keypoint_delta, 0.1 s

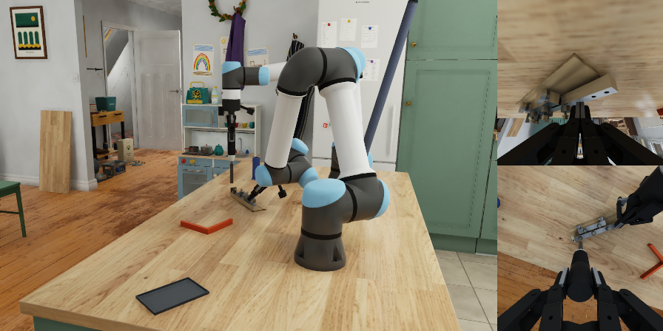R -71 242 1705, 0 100 0, 11 0 -99, 33. L 16 470 1569, -62 76 20, -32 0 -95, 0. Camera 522, 0 21 98, 100 -1 0

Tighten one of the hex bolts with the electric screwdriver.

R501501500500499491498499510 L499503500502502500502502500
